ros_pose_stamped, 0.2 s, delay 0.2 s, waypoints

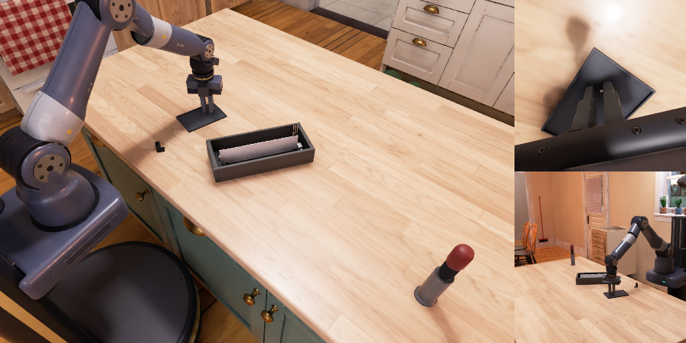R 603 -29 17, 0 -1 -100, 48 -88 1, 12. Base. Camera -132 -682 748, 58 35 -74, 53 -85 0
pose: {position: {x: 0.6032, y: -0.0291, z: 0.0170}, orientation: {x: 0.969, y: 0.246, z: -0.002, w: 0.004}}
gripper: {position: 0.0116}
base: {forward: 0.0000, left: 0.0000, turn_left: 0.000}

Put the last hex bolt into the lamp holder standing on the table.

pose: {position: {x: 0.6041, y: -0.0299, z: 0.0134}, orientation: {x: 0.969, y: 0.245, z: 0.005, w: 0.005}}
base: {forward: 0.0001, left: 0.0001, turn_left: 0.000}
